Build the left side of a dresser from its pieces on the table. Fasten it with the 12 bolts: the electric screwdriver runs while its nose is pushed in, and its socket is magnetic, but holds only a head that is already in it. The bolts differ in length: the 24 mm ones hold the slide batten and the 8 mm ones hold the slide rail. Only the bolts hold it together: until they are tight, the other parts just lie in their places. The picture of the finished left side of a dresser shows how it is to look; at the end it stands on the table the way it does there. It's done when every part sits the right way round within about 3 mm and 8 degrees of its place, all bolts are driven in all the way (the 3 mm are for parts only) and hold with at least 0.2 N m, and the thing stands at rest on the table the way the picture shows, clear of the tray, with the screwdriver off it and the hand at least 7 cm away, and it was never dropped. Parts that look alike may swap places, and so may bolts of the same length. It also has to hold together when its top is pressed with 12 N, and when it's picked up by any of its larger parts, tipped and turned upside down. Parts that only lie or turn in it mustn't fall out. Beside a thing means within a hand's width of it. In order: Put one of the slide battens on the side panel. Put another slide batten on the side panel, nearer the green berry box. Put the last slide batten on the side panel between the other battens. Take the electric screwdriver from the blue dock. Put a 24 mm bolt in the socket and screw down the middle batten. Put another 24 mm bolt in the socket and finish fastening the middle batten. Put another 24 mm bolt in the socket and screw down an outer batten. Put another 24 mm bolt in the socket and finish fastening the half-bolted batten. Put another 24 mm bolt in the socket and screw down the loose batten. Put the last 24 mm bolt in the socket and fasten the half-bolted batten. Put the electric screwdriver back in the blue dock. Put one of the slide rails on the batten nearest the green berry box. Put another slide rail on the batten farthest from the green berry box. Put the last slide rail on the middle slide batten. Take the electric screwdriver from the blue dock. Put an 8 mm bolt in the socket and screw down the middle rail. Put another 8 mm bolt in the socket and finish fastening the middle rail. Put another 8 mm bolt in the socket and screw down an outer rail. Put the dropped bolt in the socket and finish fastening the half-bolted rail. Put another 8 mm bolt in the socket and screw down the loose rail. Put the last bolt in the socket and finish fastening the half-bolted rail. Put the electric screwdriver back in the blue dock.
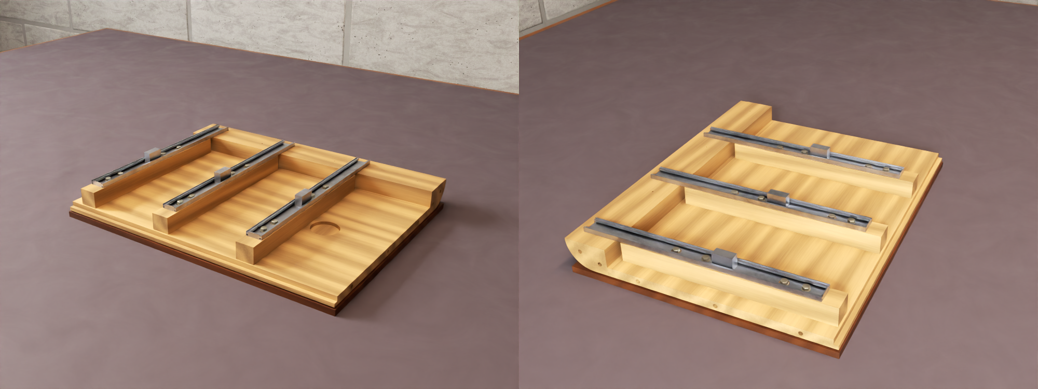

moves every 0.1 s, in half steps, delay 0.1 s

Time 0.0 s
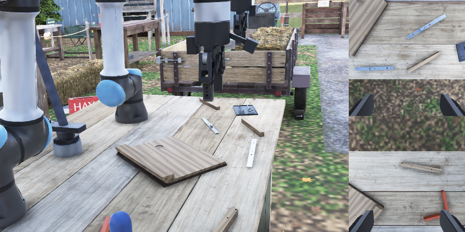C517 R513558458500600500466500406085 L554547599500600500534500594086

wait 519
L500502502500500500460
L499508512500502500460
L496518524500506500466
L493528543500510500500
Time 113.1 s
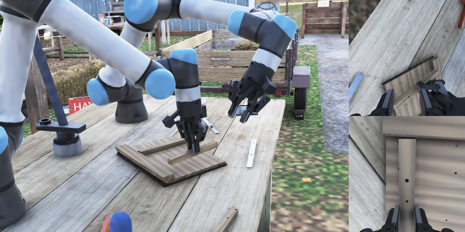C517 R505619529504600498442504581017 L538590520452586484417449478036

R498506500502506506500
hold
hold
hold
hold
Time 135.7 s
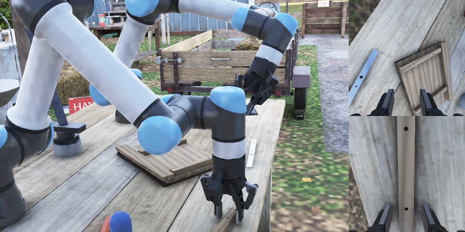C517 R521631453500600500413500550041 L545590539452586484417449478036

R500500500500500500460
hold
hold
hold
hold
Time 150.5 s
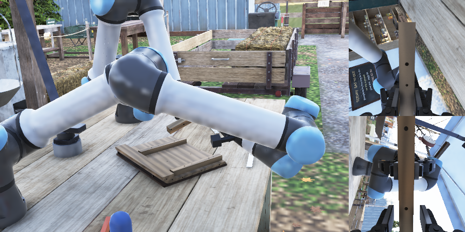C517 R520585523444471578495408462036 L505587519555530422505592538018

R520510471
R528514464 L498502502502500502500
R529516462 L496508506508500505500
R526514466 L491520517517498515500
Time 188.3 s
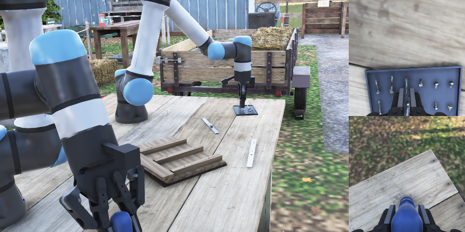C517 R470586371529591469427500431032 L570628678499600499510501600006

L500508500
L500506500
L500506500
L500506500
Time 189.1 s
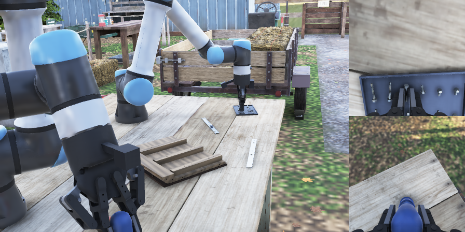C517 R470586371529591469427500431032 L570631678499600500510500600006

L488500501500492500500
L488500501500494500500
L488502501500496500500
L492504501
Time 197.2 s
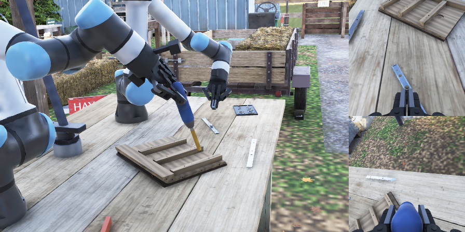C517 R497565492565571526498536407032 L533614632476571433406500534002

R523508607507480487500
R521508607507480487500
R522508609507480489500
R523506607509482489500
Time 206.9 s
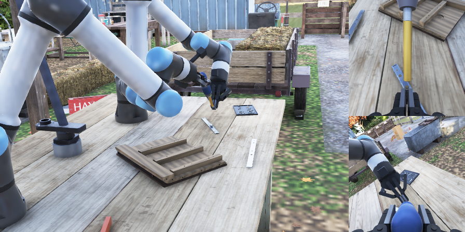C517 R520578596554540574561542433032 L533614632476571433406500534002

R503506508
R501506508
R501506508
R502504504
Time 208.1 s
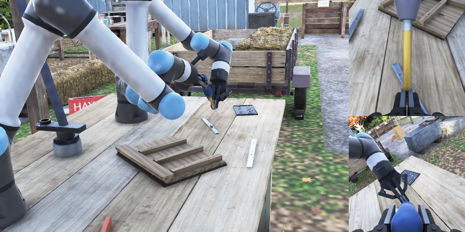C517 R521580598553540575562542433031 L533614633476571434406500534001

R502506506
L498498496
R500504502
R500500500
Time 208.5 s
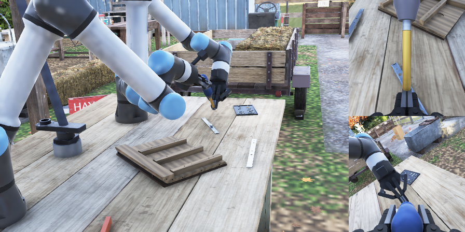C517 R521581599554540574562542433031 L533615633476571434406500534000

R500498498
R500498496
R500498498
hold
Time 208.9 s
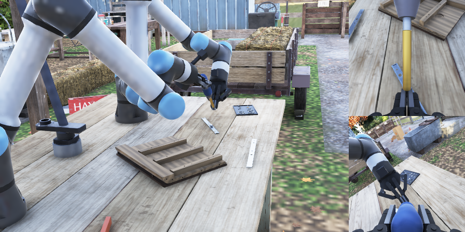C517 R521580598554540574562542433031 L533614632476571434406500534002

hold
R500500500
hold
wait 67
L500498500500500500514
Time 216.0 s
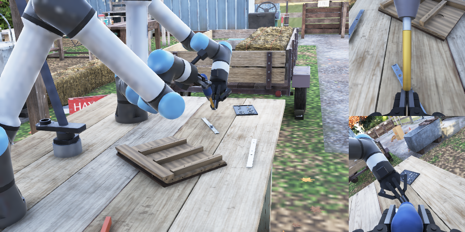C517 R521580598554540574562542433031 L533614632476571433406500534002

L500498500500500500508
hold
hold
hold
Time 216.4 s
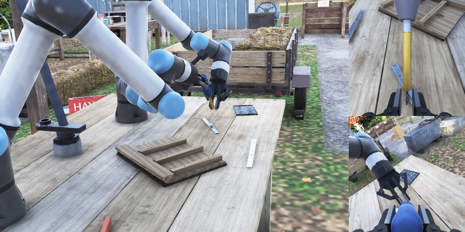C517 R521580598554540574561542433031 L533614632476571434406500534014

L502496506
L505492514
R498494496 L514486523502506496500
R497490490 L524480532505516492500
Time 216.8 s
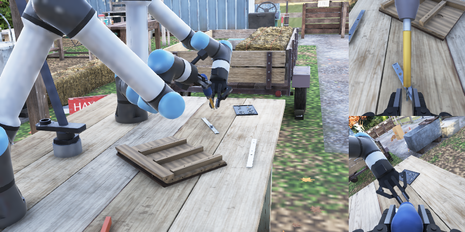C517 R521580598554540574561542433031 L534613634476571434406500534014

R490484479496500500500 L539480543509528485500
R482480467492500503500 L552484551513538481494
R471468454484500505500 L562490556518546475500
R466462440478500508500 L568496557520552471500
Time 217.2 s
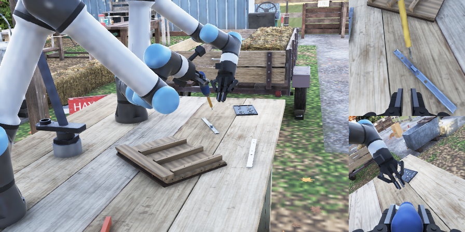C517 R518577592553544572561540431031 L543609644472579445417509555005

R461460429475500510500 L572502559520554471500
R457466425471500512500 L572510557520554471500
R452468419469500510500 L572516559522554468500
R448474415469500510500 L572522561522554468500
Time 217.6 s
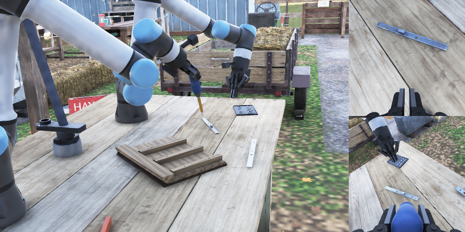C517 R509569577549561562559529425031 L559610657474591469449514585006

R448482417469502512500 L570528559522554468500
R450486417469502512500 L570532559522554468500
R448490415467500510500 L564534556520550471500
R446496414467500510500 L557534548516542473500
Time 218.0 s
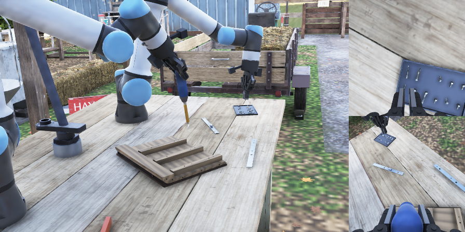C517 R497565558543578546557516419031 L575616670488599490489508599006

R448504421469500512500 L540526533513530479500
R455512431473500512500 L526516522509520487500
R468518446478500508500 L513508511505510492500
R479522463484500505500
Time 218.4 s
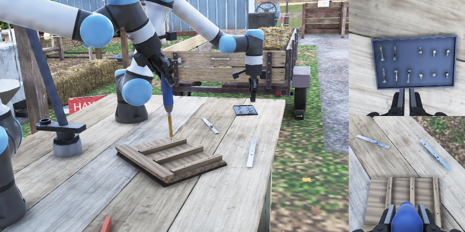C517 R487567542537588528556503417031 L583621676499600499510501599006

R489518481
R495514492
R500508498
hold
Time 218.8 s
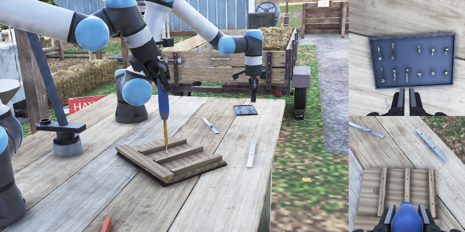C517 R484571539535590524556500417031 L583621676500600500511500599006

hold
R500498500498502500500
hold
R500498502500500500500
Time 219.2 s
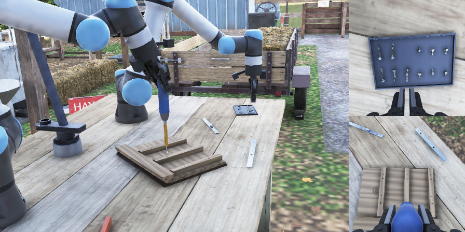C517 R485571539536591523556499417031 L583621676500600500511500599006

hold
hold
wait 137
R498502498
R498508498
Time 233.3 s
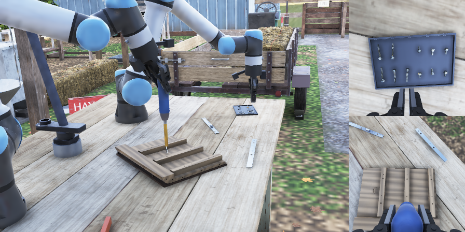C517 R485571539536591523556499417031 L583621676500600500511500599006

R500510500
R500510500
R500508500
R500506500
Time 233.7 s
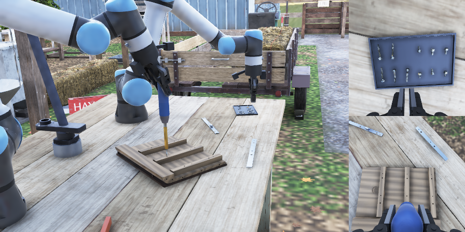C517 R484574539536591523556499417031 L583621676500600500511500599006

hold
R498500500
R498500500
R500502500
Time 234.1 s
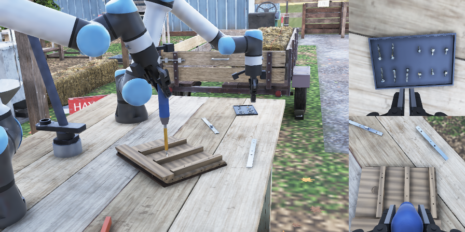C517 R484574539536591523556499417031 L583621676500600500511500599006

hold
hold
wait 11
R500504498
R500506498
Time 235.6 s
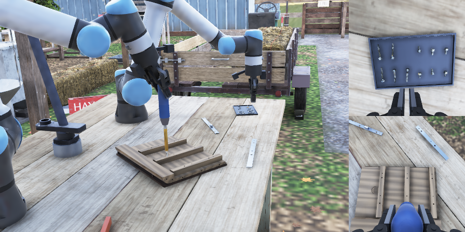C517 R484575539536591523556499417031 L583621676500600500511500599006

R500506500
R500506500
R498506500
R498506500
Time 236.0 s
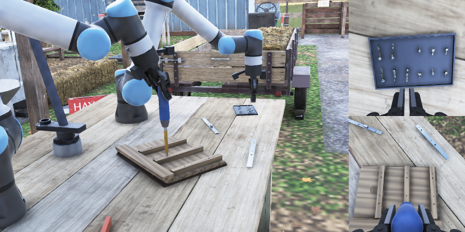C517 R484577539536591523556499417031 L583621676500600500511500599006

R500506500
R500508500
R500508500
R500508500
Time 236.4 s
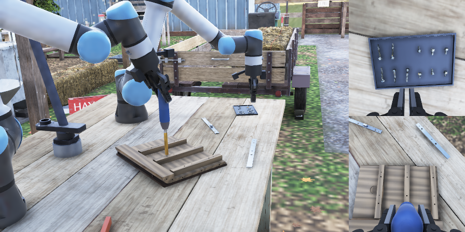C517 R484578539535591523556499417031 L583621676500600500511500599006

R500510500
hold
hold
hold
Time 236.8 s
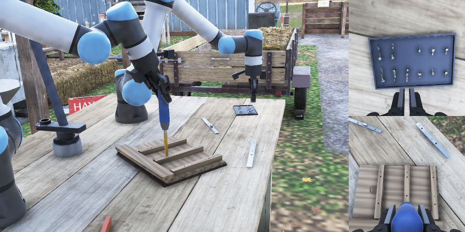C517 R484579539535591523556499417031 L583621676500600500511500599006

hold
hold
hold
hold
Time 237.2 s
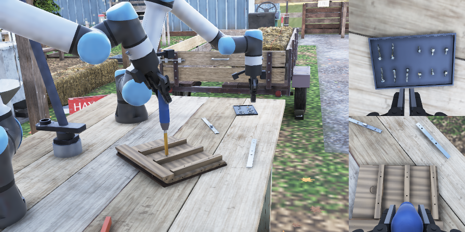C517 R484579539535591523556499417031 L583621676500600500511500599006

R500506500
hold
R500508500
hold
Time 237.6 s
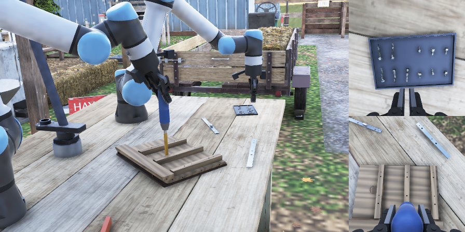C517 R484579539535591523556499417031 L583621676500600500511500599006

hold
hold
R500508500
hold
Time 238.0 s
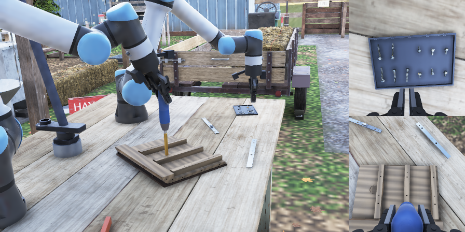C517 R484579539535591523556499417031 L583621676500600500511500599006

hold
hold
hold
R500508500
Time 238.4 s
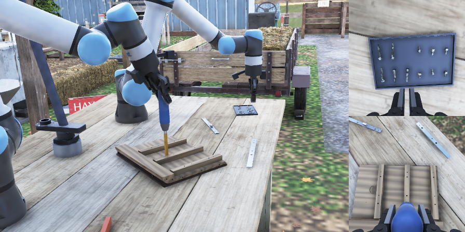C517 R484579539535591523556499417031 L583621676500600500511500599006

hold
hold
hold
R500508500
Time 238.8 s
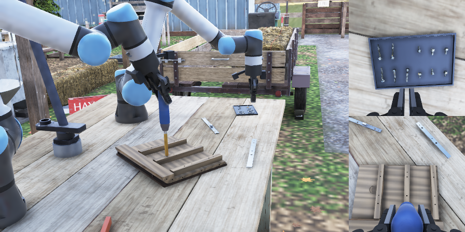C517 R484580539535591523556500417031 L583621676500600500511500599006

hold
hold
hold
R500508500
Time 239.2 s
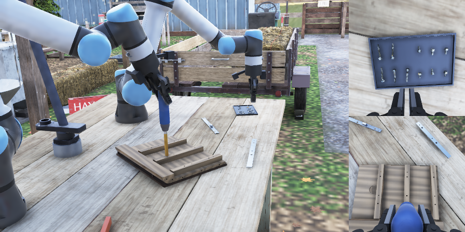C517 R484580539535591523556500417031 L583621676500600500511500599006

hold
hold
hold
R500508500
